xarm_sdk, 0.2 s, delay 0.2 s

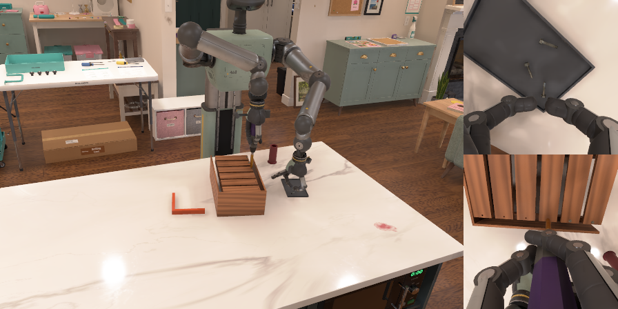R 517 -108 1013, 4 0 -100, -99 12 -4, 23, tips 0 -10 144, 23 -9 141, 0 30 146, -23 -9 141. L 592 64 789, -6 -2 -100, 95 32 -7, 8, tips 0 14 129, 23 -102 129, 0 -12 131, -23 -103 129. Base. Camera 1864 -816 1729, -81 36 -46, 38 92 5
right.set_servo_cartesian([517.0, -108.4, 1012.9, -177.4, 0.2, -97.1])
right.set_gripper_position(156)
right.move_thumb(0.0, -10.4, 144.1)
right.move_index(23.0, -8.6, 141.1)
right.move_middle(0.0, 30.5, 146.3)
right.move_ring(-23.0, -8.7, 141.3)
left.set_servo_cartesian([592.3, 64.3, 789.0, -176.2, -0.3, 108.4])
left.set_gripper_position(56)
left.move_thumb(0.0, 14.0, 128.7)
left.move_index(23.0, -102.3, 129.2)
left.move_middle(0.0, -11.9, 130.8)
left.move_ring(-23.0, -102.6, 129.2)
base.move(0.0, 0.0, 0.0)

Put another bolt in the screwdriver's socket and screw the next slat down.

right.set_servo_cartesian([516.4, -108.3, 1006.4, -177.5, 0.1, -97.1])
right.set_gripper_position(56)
right.move_thumb(0.0, 14.4, 129.3)
right.move_index(23.0, -8.8, 140.9)
right.move_middle(0.0, -5.4, 132.0)
right.move_ring(-23.0, -9.4, 141.0)
left.set_servo_cartesian([592.5, 64.3, 788.8, -176.2, -0.3, 108.4])
left.move_thumb(0.0, 13.4, 129.5)
left.move_index(23.0, -102.5, 129.0)
left.move_middle(0.0, -11.6, 130.7)
left.move_ring(-23.0, -102.1, 129.7)
base.move(0.0, -0.1, 0.0)
